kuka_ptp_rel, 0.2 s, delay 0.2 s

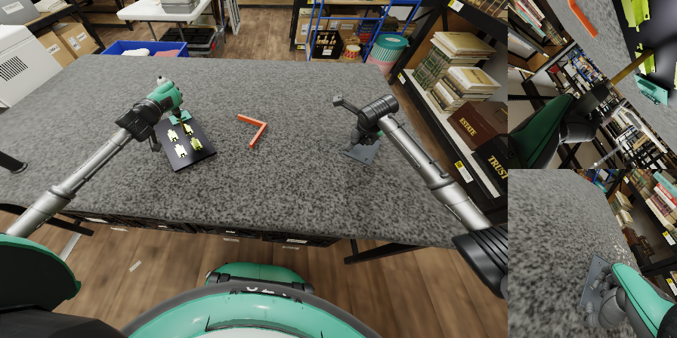R joints 43 36 -36 89 19 -87 66, 581 -282 30, -9 7 -99, 77 -63 -11, 13, tips 16 26 110, 17 67 110, 6 43 71, -10 40 63, -21 39 57. L joints 20 50 -19 103 -10 -24 -32, 644 366 175, 81 59 -6, -58 81 11, 0, tips 34 -64 103, 20 -40 66, 5 -38 66, -9 -35 61, -22 -33 58. Torso joints 231. Base. Camera 135 8 509, 55 7 -83, 10 -99 -1

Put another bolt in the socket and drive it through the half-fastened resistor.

R: PTP_REL {A1 -4.02, A2 3.21, A3 2.44, A4 2.73, A5 0.80, A6 6.37, A7 1.82}
R: GRIP(0.0)
R: SET_thumb({thumb_x 1.2, thumb_y 6.4, thumb_z -3.6})
R: SET_index({index_x 0.8, index_y -4.9, index_z -1.7})
R: SET_middle({middle_x 0.0, middle_y 0.0, middle_z -1.7})
R: SET_ring({ring_x 0.0, ring_y 0.0, ring_z -1.2})
R: SET_little({little_x -0.2, little_y 0.1, little_z -1.1})
